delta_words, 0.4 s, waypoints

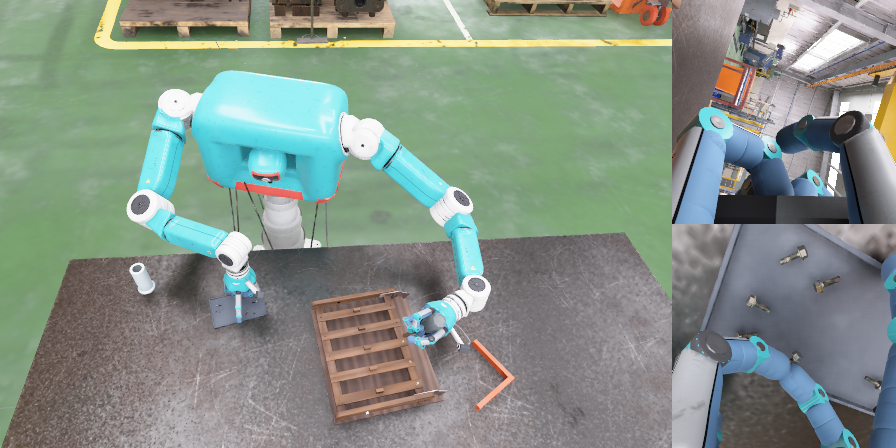R -215 1086 656, -1 100 0, -100 -1 0, 0, tips 0 -5 111, 75 0 122, 0 6 111, -75 0 122. L 203 904 443, -82 1 -58, 53 -40 -75, 0, tips 0 3 114, 6 0 78, 0 -11 77, -8 0 77. Base. Camera 1105, 3 76 65, 100 -4 0

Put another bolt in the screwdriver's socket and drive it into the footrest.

R right 1 up 5 near 1 tipnear 2 ccw 2 tipright 2t500510492i500500500m500484485r500500500 L left 144 up 38 near 9 tipaway 11 cw 5 tipleft 6 open 4t500500500i514500439m502488440r486498440 B500500500
